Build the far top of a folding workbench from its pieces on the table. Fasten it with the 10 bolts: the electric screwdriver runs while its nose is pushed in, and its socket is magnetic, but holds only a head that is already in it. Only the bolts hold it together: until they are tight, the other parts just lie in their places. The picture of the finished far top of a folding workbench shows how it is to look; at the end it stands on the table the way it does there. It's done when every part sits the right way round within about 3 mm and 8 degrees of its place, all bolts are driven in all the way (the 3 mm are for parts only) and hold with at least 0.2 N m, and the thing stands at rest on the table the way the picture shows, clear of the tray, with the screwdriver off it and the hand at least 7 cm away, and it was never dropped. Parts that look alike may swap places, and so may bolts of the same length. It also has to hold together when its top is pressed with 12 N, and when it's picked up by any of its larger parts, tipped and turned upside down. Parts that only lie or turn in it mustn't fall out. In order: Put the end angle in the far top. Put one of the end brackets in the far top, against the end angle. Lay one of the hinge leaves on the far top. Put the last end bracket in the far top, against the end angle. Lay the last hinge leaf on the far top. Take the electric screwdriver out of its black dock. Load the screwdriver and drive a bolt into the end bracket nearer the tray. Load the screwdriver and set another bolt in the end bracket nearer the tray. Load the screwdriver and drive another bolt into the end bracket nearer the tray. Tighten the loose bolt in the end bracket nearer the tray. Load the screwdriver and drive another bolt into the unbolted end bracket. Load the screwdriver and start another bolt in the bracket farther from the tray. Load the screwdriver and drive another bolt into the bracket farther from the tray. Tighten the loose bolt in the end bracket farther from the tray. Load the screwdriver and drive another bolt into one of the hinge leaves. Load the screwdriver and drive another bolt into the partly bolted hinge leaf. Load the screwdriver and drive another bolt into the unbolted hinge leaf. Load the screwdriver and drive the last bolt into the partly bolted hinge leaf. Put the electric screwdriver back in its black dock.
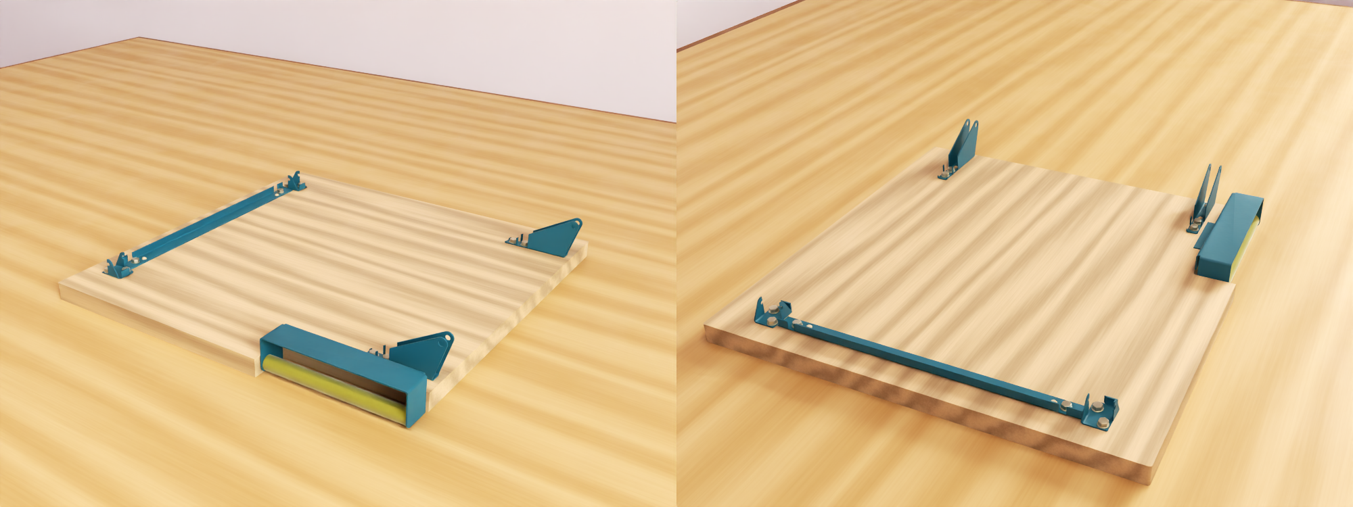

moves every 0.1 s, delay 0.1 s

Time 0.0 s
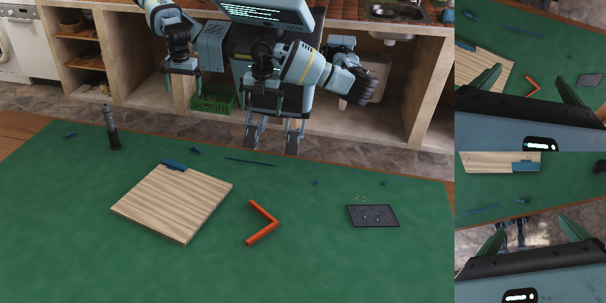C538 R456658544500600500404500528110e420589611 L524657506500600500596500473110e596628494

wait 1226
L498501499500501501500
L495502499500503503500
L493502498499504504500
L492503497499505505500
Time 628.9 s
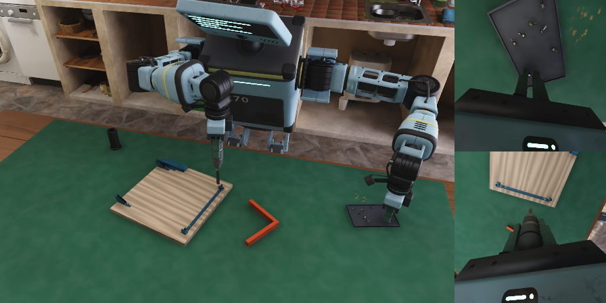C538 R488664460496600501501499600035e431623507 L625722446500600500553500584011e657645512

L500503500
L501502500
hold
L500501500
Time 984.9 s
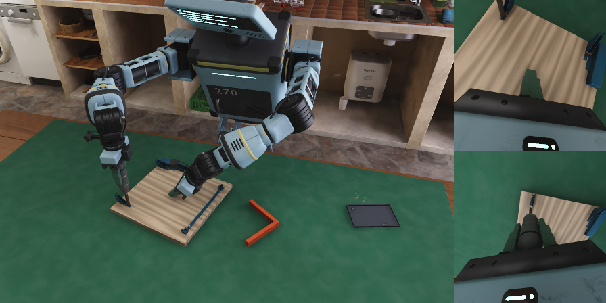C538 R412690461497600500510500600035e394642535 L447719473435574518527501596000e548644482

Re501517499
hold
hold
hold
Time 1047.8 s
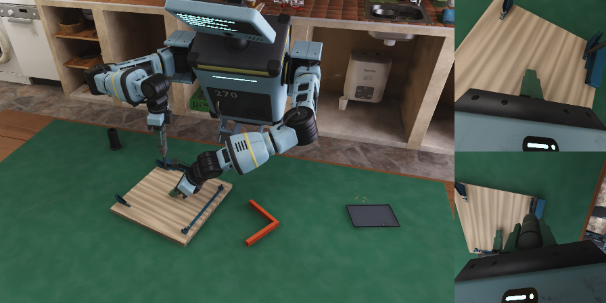C538 R437689509496600501511499599035e378649554 L447719473435574518528501596000e554655481

hold
hold
R499501500
hold
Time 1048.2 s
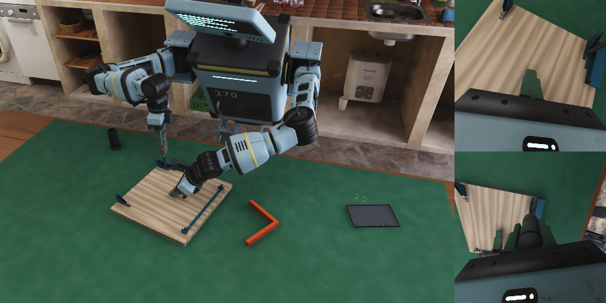C538 R437689510496600500510500599035e378649554 L447719473435574518528501596000e554655481

R499500500
hold
hold
R500501499
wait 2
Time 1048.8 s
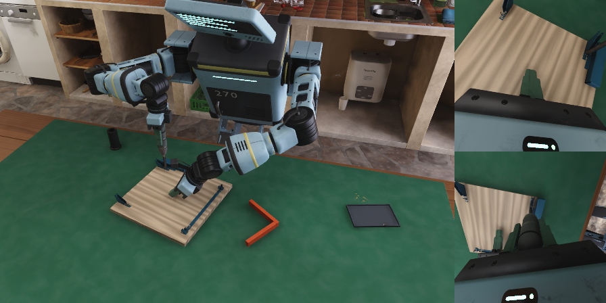C538 R437689510497600500511500599035e377649554 L447719473435574518528501596000e554655481

hold
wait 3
Re509541493
hold
hold
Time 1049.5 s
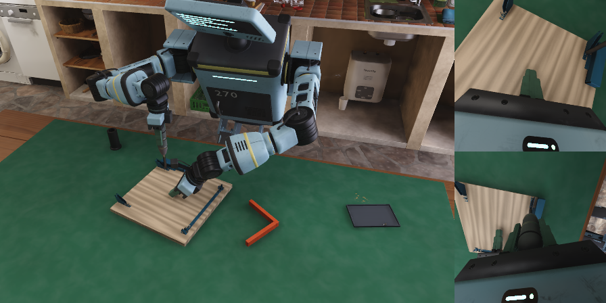C538 R437689510496600500510500599035e379655553 L447719473435574518527501596000e554655481

hold
hold
R499502500
R499503500
hold
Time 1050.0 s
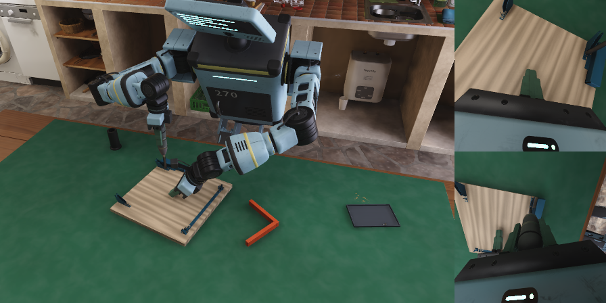C538 R437689510497600500510500599035e380660552 L447719473435574518527501596000e554655481

R499503499
hold
hold
R500503500
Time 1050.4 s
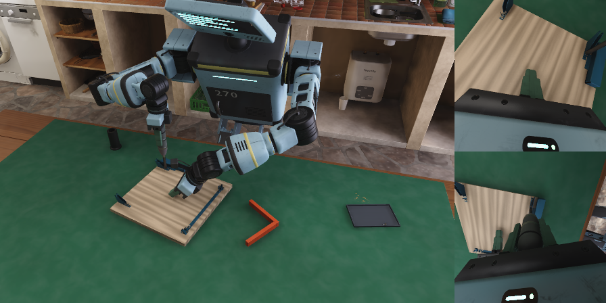C538 R436689510497600501510500599035e380660553 L447719473435574518527501596000e554655481

R500504500
hold
hold
hold
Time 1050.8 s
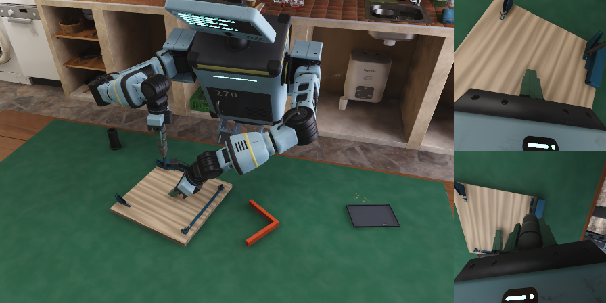C538 R437689510497600500510500599035e380660553 L447719473435574518527501596000e554655481

hold
R499503499
R499504499
hold
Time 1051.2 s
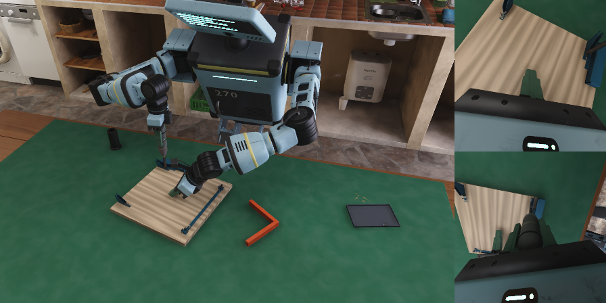C538 R437689510497600500510500599035e380660553 L447719473435574518527501596000e554655481

hold
hold
hold
hold
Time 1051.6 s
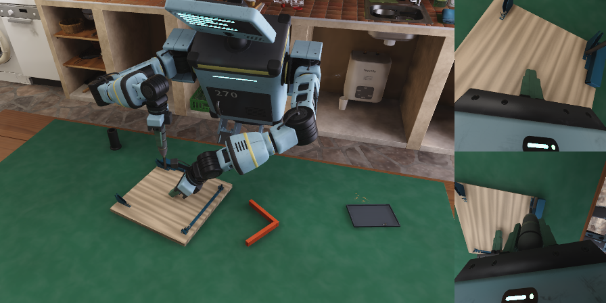C538 R437690510497600501510500599035e380660553 L447719473435574518527501596000e554655481

R499504500
hold
hold
hold
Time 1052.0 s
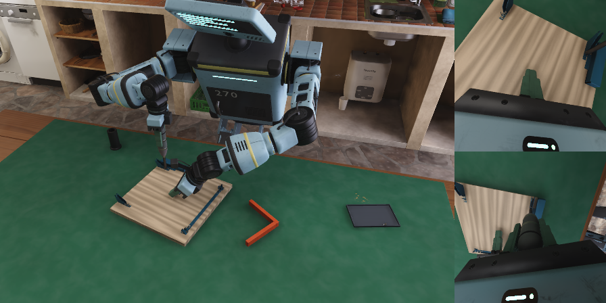C538 R436690510497600500510500599035e380660553 L447719473435574518527501596000e554655481

hold
hold
hold
hold
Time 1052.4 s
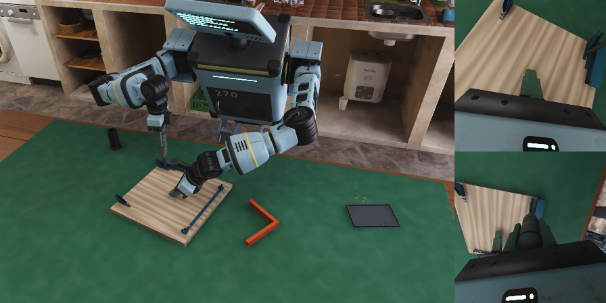C538 R436690510497600500510500599035e380660553 L447719473435574518527501596000e554655481

R500504499
hold
hold
hold
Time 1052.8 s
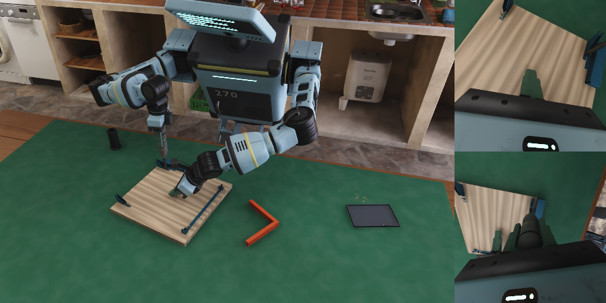C538 R437690510497600500509500600035e380660553 L447719473435574518527501596000e554655481

hold
R499503500
Re507525498
hold
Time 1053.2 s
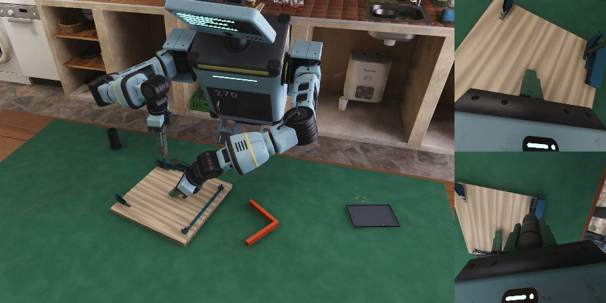C538 R437690510497600500510500599035e380660553 L447719473435574518527501596000e554655481

hold
hold
R500502499
R500500499e498495500
R500496499e497490500
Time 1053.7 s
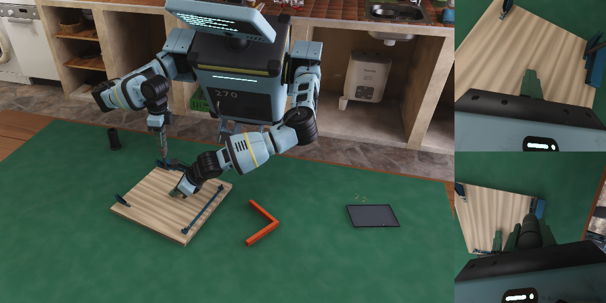C538 R437690510497600500510500599035e382666552 L447719473435574518527501596000e554655481

R499492499e497488500
R500487499e497484499
R500483500e497480499
R500485500e497481499
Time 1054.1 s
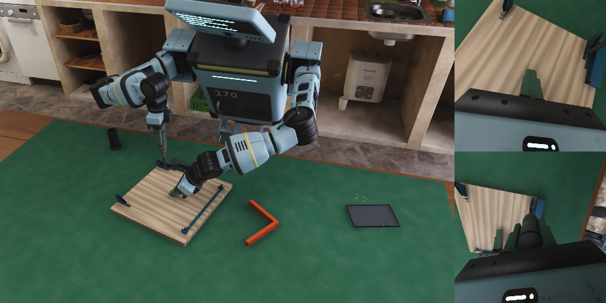C538 R437687509497600501510500599035e381661551 L447719473435574518528501596000e554655481

R500489500e498485500
R500492500e498488500
R500494499 Le497498500
R500497500 L500505501
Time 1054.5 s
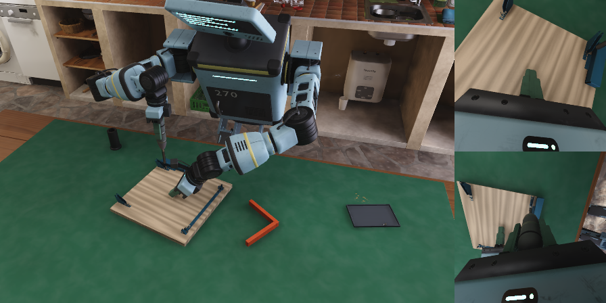C538 R437682510497600500510500599035e380654551 L447719473435574518528501596000e554655481

Re499495501
hold
hold
hold
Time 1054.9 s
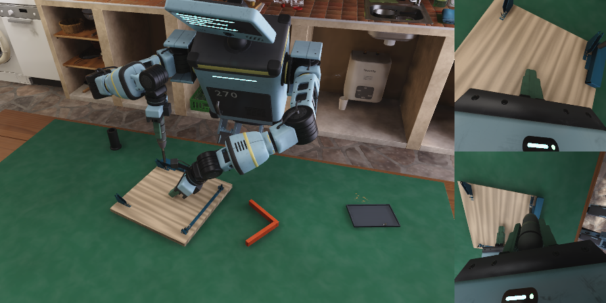C538 R437681510497600500510500599035e379652552 L447719473435574518527501596000e553654481

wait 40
R502498498 L500502501500500499514
R505496495e503494494 L500497502500500499512
R511492490500499500500e507485489 L500487502
R518487485e512476483 L501475500
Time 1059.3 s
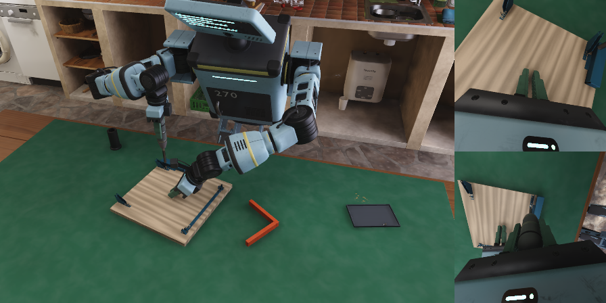C538 R438681509497600501511500599035e380651550 L447719474436574518527501596012e553653481

R525483479500498500500e517468478 L506473499499501500500
R530481474500498500500e523462475 L514480498498502499500
R533478470500498500500e528457476 L525485494497503498500
R534478470499498500500e532463476 L538492492495505497500e530488497
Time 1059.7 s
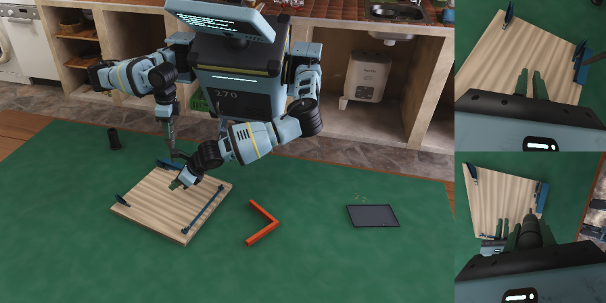C538 R448674500497600501508499600035e388638541 L450709473436575517529502596012e557646480

R534479472499498500500 L546496490494506496500
R533481474500498500500e535480479 L548500490494507495500
R532477474500498499500e536474484 L547497488493507496500
R530478476500498500500 L548502490494507495500
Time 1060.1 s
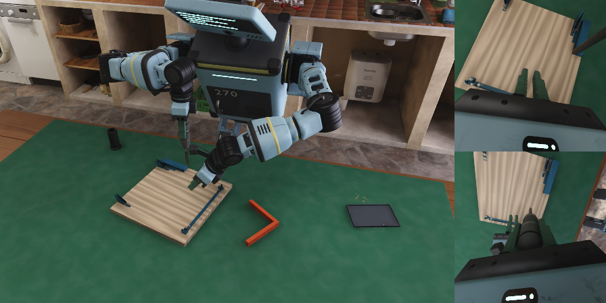C538 R463665487496600501505499600035e403625531 L469706469442580516537508593012e572641479

R527480479499498500500 L548502490494508495500e534493505
R521486482499498500500 L550502490494508495500
R514492487 L551502490494507495500
R509496492 L551503491495507495500
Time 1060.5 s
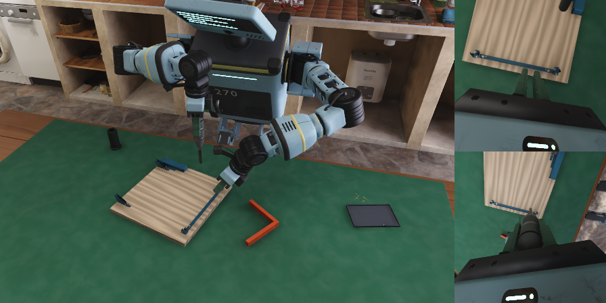C538 R475657477497600501502499600035e418618525 L490707464449585514548515587012e588638481

R505495496 L550500489495508496500e533496511
R502497499 L551501490495508495500
L551502490495508495500
L550503490495508495500
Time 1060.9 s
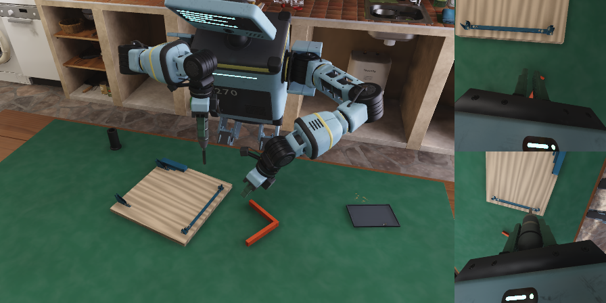C538 R477656475496600501502500600035e421617523 L513708460457590512559518579012e603637486

L548500489495508495500
L548500489495508495500
L549500488495508495500
L549500488496508495500e521498515
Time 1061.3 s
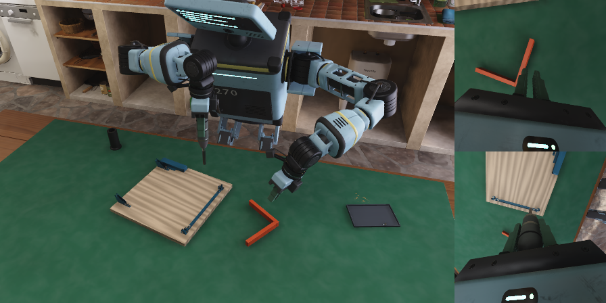C538 R477656475497600501502499600035e421617523 L535708455465593509569519570012e616638493

Re501504500 L549499489496508494500
L549499491496508494500e519499515
L550500492496508495500
L549498488496508495500
